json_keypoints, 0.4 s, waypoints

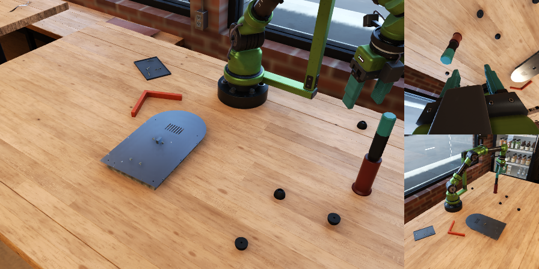R 229 413 272, -9 -12 -99, 78 -63 1, 58. Camera 968 527 720, -63 -45 -63, -58 81 0
{"arm": {"points": [239.4, 427.1, 390.5, 198.6, 437.8, 271.6, 259.4, 388.4, 272.1]}}

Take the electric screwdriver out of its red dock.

{"arm": {"points": [202.0, 471.5, 385.7, 173.2, 498.6, 265.8, 229.0, 443.7, 265.6]}}
